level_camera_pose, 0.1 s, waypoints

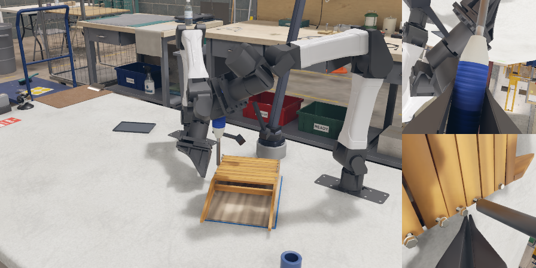R -2 574 1090, -23 77 -60, -11 -63 -77, 3. L 40 393 1084, -65 47 60, -67 1 -74, 37. Camera 618, -1 38 92, 100 2 0
R500643523477577440489437423003 L510598521435547560433501426037

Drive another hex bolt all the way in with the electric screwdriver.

R499643523478577440490437423002 L510598521434546560433501426027
